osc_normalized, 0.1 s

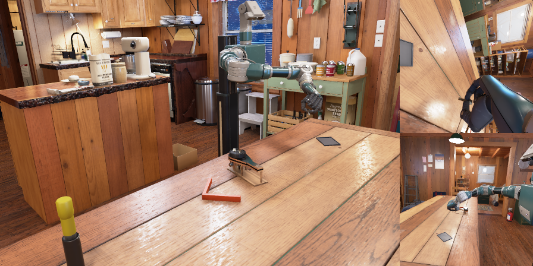R 608 -250 175, -4 -61 -79, 100 -8 1, 0, tips 18 38 105, 19 54 107, 7 45 63, -10 43 56, -22 42 51. Base. Camera 1319 -1579 558, -70 65 -30, 69 72 -4

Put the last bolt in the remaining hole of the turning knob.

[-0.056, -0.003, 0.024, -0.042, -0.012, 0.085, 1.00, 0.000, 0.000, 0.000, 0.000, 0.000, 0.000, 0.000, 0.000, 0.000, 0.000, 0.000, 0.000, 0.000, 0.000, 0.000, 0.000, 0.000, 0.000]
